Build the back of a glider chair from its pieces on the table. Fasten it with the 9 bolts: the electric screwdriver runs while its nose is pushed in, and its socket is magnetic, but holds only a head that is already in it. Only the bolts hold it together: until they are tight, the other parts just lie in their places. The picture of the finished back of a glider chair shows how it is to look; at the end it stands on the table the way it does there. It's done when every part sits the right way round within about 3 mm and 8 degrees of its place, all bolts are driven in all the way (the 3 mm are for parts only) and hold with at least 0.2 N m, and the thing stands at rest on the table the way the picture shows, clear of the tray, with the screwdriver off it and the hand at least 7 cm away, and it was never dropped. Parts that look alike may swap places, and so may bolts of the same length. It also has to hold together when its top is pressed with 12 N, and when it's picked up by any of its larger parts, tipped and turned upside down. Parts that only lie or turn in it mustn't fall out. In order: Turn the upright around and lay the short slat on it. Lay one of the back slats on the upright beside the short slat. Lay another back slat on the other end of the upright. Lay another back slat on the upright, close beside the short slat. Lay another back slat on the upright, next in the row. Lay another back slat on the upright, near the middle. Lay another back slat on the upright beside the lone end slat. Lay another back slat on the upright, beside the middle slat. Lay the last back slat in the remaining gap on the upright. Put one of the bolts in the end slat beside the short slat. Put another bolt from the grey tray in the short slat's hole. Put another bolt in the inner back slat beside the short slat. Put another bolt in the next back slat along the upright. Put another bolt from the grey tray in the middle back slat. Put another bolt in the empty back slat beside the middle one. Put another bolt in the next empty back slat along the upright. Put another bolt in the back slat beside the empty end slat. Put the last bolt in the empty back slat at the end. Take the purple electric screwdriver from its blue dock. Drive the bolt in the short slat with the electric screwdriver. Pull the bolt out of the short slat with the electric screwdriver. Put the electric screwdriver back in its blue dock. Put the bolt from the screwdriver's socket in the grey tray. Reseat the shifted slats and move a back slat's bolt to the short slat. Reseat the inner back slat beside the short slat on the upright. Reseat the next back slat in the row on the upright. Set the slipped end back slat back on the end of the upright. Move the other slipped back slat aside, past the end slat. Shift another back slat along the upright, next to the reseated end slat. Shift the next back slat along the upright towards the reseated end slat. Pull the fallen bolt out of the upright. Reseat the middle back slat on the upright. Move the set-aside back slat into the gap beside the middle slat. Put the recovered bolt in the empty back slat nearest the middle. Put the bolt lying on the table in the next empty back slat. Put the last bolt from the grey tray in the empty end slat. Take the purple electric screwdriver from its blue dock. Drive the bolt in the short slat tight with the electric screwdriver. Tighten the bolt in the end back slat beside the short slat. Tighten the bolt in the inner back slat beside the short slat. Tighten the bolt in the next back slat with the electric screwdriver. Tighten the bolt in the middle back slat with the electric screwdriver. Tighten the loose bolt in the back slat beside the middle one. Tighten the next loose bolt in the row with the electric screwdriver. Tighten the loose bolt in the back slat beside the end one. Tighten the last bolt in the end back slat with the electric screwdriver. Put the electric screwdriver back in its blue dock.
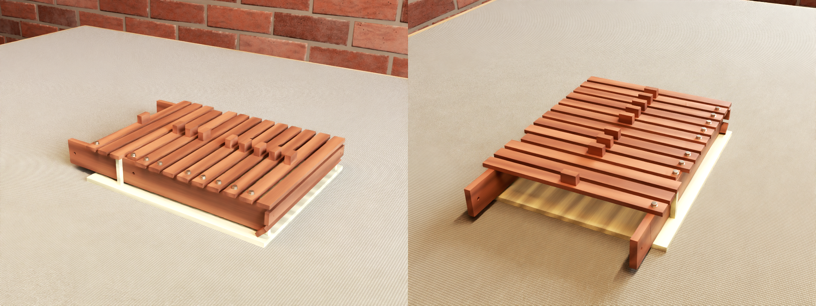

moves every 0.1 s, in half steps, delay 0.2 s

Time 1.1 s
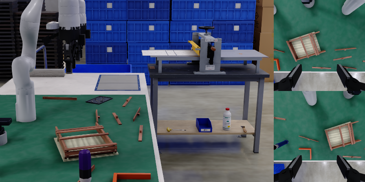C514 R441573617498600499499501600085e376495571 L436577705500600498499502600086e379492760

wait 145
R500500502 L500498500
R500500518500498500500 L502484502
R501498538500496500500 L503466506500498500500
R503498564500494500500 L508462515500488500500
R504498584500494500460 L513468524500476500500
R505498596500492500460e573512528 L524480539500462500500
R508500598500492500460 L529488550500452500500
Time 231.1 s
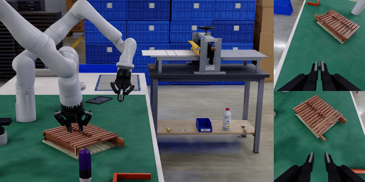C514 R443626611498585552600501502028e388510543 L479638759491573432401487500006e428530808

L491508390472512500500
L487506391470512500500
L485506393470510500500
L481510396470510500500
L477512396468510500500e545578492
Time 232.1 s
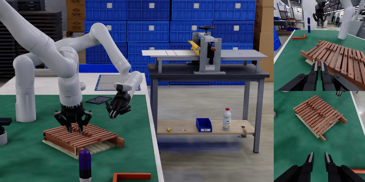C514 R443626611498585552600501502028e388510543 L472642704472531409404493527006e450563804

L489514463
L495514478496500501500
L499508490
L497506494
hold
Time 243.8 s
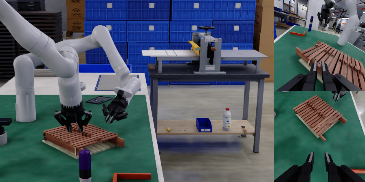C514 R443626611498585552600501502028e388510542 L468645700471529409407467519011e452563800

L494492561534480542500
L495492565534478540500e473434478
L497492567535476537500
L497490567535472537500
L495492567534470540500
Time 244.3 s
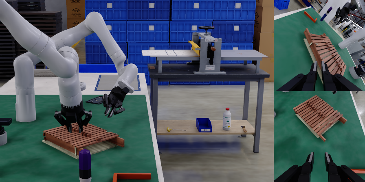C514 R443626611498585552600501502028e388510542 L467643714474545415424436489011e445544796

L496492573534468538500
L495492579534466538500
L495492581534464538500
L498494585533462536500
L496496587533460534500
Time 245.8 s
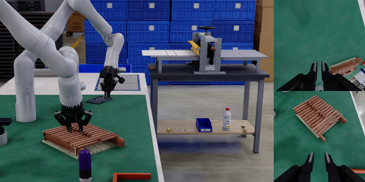C514 R443626611498585552600501502028e388510543 L460640785488588455566473430011e426517784

L474512592525442519500
L470514593524442515500
L470514589524440515500
L467514583524438513500
L465514582522438511500e511508490
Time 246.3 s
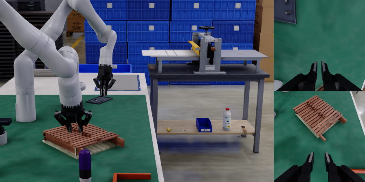C514 R443626611498585552600501502028e388510543 L453643810493595470596499473011e426517783

L461516580521438509500
L458518578521438509500
L458520576519438507500
L458520575519438503500
L457520567518440501500
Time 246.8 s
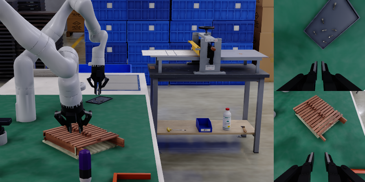C514 R443626611498585552600501502028e388510543 L443648832496599486594508532011e429519783

L461524556516448502500
L471524540510462501500
L483522525506478499500
L493518511504490499500
L500512502
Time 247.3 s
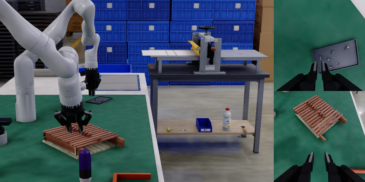C514 R443626611498585552600501502028e388510543 L434654847499600498570502572011e432524787

L500506500
hold
hold
L502500500
hold
hold
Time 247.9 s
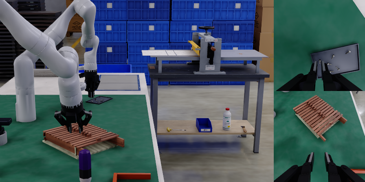C514 R443626611498585552600501502028e388510543 L434656848499600499568501573011e433525788

hold
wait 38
L498508502
L495518507
L493524507
L497520506
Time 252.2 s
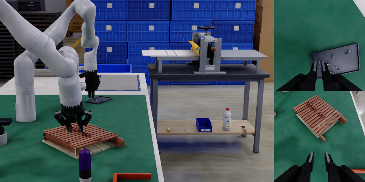C514 R443626611498585552600501502028e388510543 L434656848499600499568501573011e433525788

L501516504
L500514502
L500510500
L498506500
L500502500
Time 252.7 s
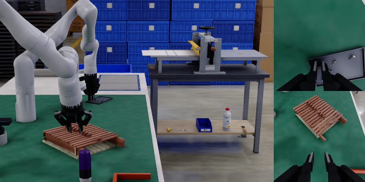C514 R443626611498585552600501502028e388510543 L433662849499600499568501573011e435528792

hold
L500502500500500500495
L500502500500500500495
L500502500500500500495
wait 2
L500492500
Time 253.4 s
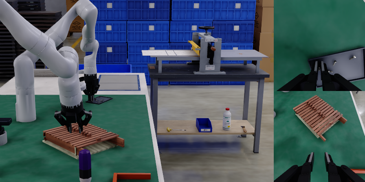C514 R443626611498585552600501502028e388510543 L433662849499600499568501573006e435529792

L500482500
L500476500
L500480498
L500482498
L500486500
L500492500
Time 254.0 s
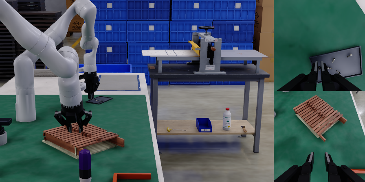C514 R443626611498585552600501502028e388510543 L433658849499600499568501573006e434526790

hold
hold
hold
hold
hold
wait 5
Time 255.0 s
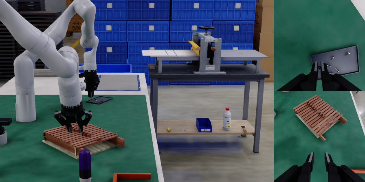C514 R443626611498585552600501502028e388510543 L433656849499600499568501573006e433525789

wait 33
L500492500
L502474498
L507460481496514501500
L513464448490538501500e482474470
L513476421484556502500
L514484413480562501500
L512484413480564499500
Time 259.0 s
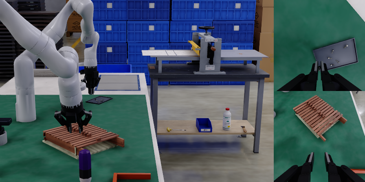C514 R443626611498585552600501502028e388510543 L434650844499600496577504564006e430521785

L512484410479564497500
L511482404479562493500
L507484404477562491500
L507484402477562491500
L506484400476560489500
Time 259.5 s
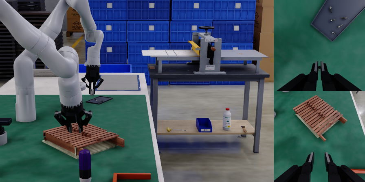C514 R443626611498585552600501502028e388510543 L437645819494598480599508509006e423514781

L508484396474560487500
L506486400473560483500e490492497
L504488400471558482500
L504490398471556480500
L504490398471556480500
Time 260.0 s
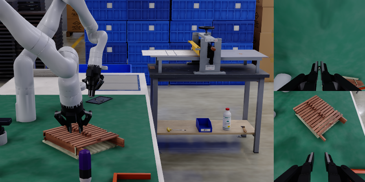C514 R443626611498585552600501502028e388510543 L439641792488593464588493452006e417509779

L506492398471554478500
L508494400470552474500
L511498402468552472500
L511498406468550470500
L511496408466548470500
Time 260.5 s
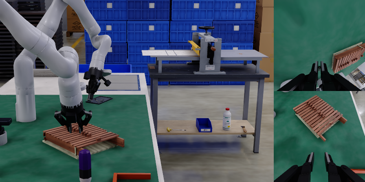C514 R443626611498585552600501502028e388510543 L440639765483584449548462421006e417509779

L512496412465546468500
L512498415467544466500
L515500419467540466500e532530516
L516504427465538466500
L517506431465536465500
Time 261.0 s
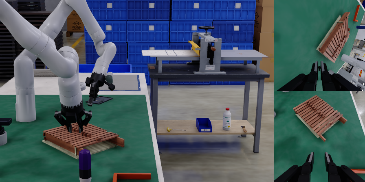C514 R443626611498585552600501502028e388510543 L443638743478573435501434425006e423514784

L519508433465534463500e534550556
L521508431464534461500e534562570
L523510434464532459500e535576578
L525508436462532457500e538584569
L529510444461528455500e539590561
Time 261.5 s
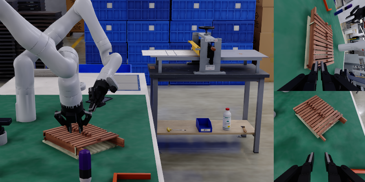C514 R443626611498585552600501502028e388510543 L447639722474557422450423460006e432526794

L529510448461526455500
L532510451461524455500
L532508453459522453500
L532508457459520453500
L532510457459518451500
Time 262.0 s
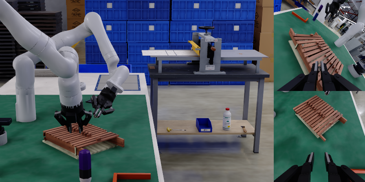C514 R443626611498585552600501502028e388510543 L455642706471539413416445503006e443549807

L530512455461514453500
L524514456466512456500
L513514464476508471500
L503516475488502488500
L498512486
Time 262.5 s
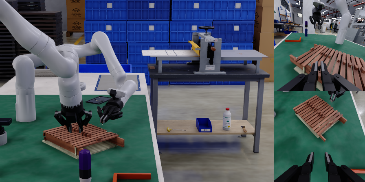C514 R443626611498585552600501502028e388510543 L462644696469521407405488528006e450576811

L499506492
hold
hold
hold
hold
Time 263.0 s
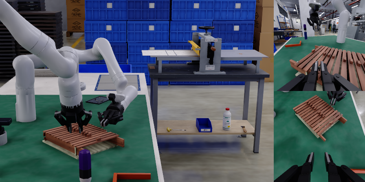C514 R443626611498585552600501502028e388510543 L463647690469517406405499531006e452582810

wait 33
L502500500
hold
hold
hold
hold
hold
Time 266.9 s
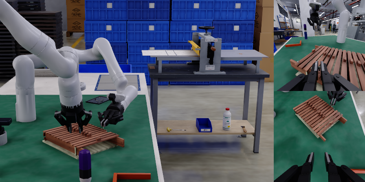C514 R443626611498585552600501502028e388510543 L463647690469517406405499531006e452582810

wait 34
L500502502
L502506502
L503510504
L500510502
L500508500
hold
L500502500
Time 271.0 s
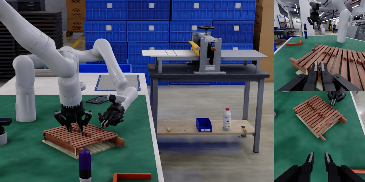C514 R443626611498585552600501502028e388510543 L464649691469517406405499531006e452583810

L502504500
hold
hold
L500504502
L498502502
L496502501
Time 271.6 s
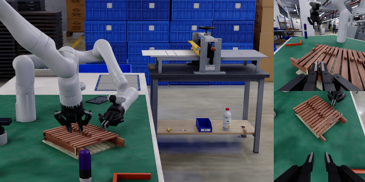C514 R443626611498585552600501502028e388510543 L464649691469516406405499531006e452584810

hold
L498504498
hold
L500504498
L502504498
